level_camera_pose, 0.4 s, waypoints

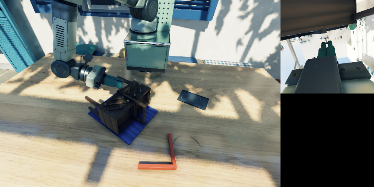R -82 337 443, 95 30 -8, 9 0 100, 6. Camera 502, 1 66 75, 100 -1 0
R479584361595530492509500600006

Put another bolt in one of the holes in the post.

R476587360596526488512499599000
